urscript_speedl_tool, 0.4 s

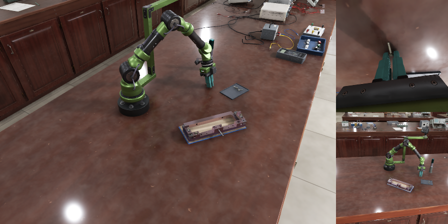R 235 796 1224, 19 97 -17, 68 0 73, 11. Camera 1572, -1 63 77, 100 2 0

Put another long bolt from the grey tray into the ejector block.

speedl(in_tool([-0.002, 0.000, -0.008, 0.00, 0.00, 0.00]), a=5)
rq_move(191)
